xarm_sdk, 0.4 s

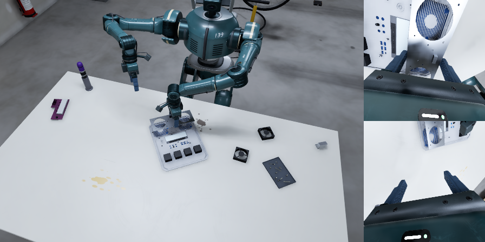R 437 -286 262, 25 12 -96, 77 58 27, 94. L 448 -81 73, 0 -3 -100, -82 -58 2, 82. Base. Camera 1256 210 1136, -59 -18 -78, -29 96 0
right.set_servo_cartesian([436.6, -285.9, 261.9, 164.4, 2.9, 126.4])
right.set_gripper_position(723)
left.set_servo_cartesian([448.4, -81.4, 73.4, 178.9, -1.5, -54.7])
left.set_gripper_position(635)
base.move(0.0, 0.0, 0.0)

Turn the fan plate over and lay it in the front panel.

right.set_servo_cartesian([435.3, -299.5, 267.8, 168.6, 8.1, 125.3])
left.set_servo_cartesian([448.6, -84.0, 34.4, 180.2, 0.2, -54.8])
left.set_gripper_position(541)
